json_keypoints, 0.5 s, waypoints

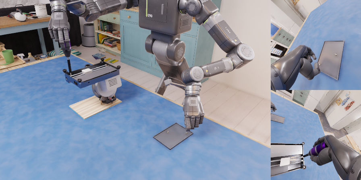R 630 -12 331, 1 2 -100, 57 82 2, 28, tips 17 27 125, 24 70 125, 6 70 125, -10 43 56, -22 42 51. L 394 471 36, 3 3 -100, -76 -65 -4, 4, tips 18 -33 107, 18 -61 108, 7 -43 74, -10 -40 66, -21 -39 59. Base. Camera 1058 834 621, -62 -62 -49, -71 70 0
{"right": {"points": [629.2, -14.6, 450.8, 616.5, -31.3, 330.3, 643.7, 8.0, 331.4], "thumb": [17.0, 26.9, 124.5], "index": [24.1, 69.8, 124.7], "middle": [6.2, 69.5, 124.8], "ring": [-10.0, 42.8, 56.4], "little": [-21.9, 41.7, 51.3]}, "left": {"points": [390.8, 467.5, 155.6, 384.9, 462.9, 35.2, 402.9, 478.5, 36.1], "thumb": [17.6, -33.1, 106.6], "index": [18.1, -60.7, 107.9], "middle": [6.7, -43.3, 73.8], "ring": [-9.9, -40.4, 66.4], "little": [-21.3, -39.0, 59.2]}, "base": [0.0, 0.0, 0.000]}

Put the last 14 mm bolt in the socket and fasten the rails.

{"right": {"points": [629.6, -15.7, 444.4, 620.2, -25.8, 324.0, 639.1, 1.4, 324.9], "thumb": [18.9, 58.8, 111.6], "index": [21.8, 54.1, 119.9], "middle": [6.2, 53.5, 118.7], "ring": [-10.0, 42.9, 56.1], "little": [-21.6, 41.6, 51.6]}, "left": {"points": [390.6, 467.5, 155.6, 384.8, 462.9, 35.3, 402.8, 478.5, 36.2], "thumb": [17.7, -33.3, 107.0], "index": [18.1, -60.6, 107.8], "middle": [6.6, -43.5, 73.9], "ring": [-10.0, -40.5, 66.4], "little": [-21.2, -38.3, 58.4]}, "base": [0.0, -0.2, 0.000]}
